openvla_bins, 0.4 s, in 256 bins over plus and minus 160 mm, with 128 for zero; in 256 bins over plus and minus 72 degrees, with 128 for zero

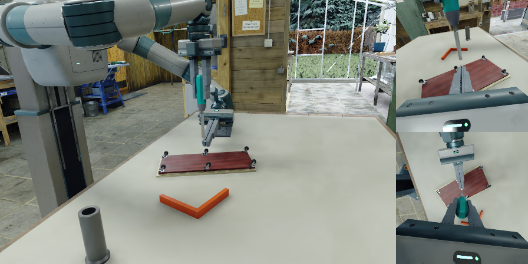R 11 -117 876, 5 95 30, 81 14 -56, 28. L 29 33 951, -29 63 -72, -94 -5 33, 2. Base. Camera 1156, -5 -95 -30

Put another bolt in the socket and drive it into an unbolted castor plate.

128 129 128 128 128 128 0 126 130 122 128 128 128 1 128 128 128
